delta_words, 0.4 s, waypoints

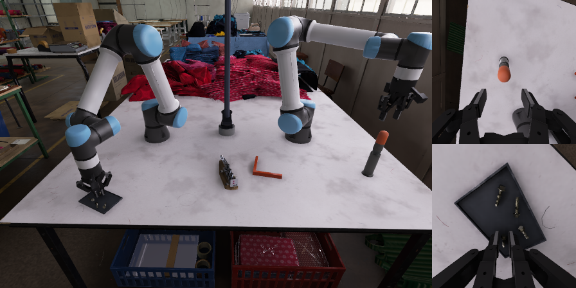R -491 651 712, -5 100 7, -86 0 -51, 15. L 692 392 851, 0 100 0, -97 0 -23, 60. Camera 686, -1 52 85, 100 1 0

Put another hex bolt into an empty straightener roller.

R down 6 tipaway 0 close 7 L right 0
